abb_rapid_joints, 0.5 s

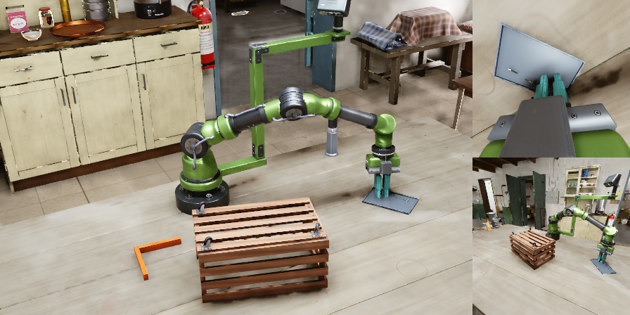R joints -50 61 33 62 -63 79 87, 248 501 17, 13 -6 -99, -40 -91 0, 13. Camera 1514 -548 981, -81 36 -46, 42 90 -4
MoveAbsJ [-50.3,61.3,33.0,62.5,-62.6,78.9,87.3], vmax, fine, tool0;
g_MoveTo 13.1;

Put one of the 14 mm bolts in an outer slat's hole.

MoveAbsJ [-50.6,61.5,32.7,62.4,-62.8,79.0,87.4], vmax, fine, tool0;
g_MoveTo 1.4;
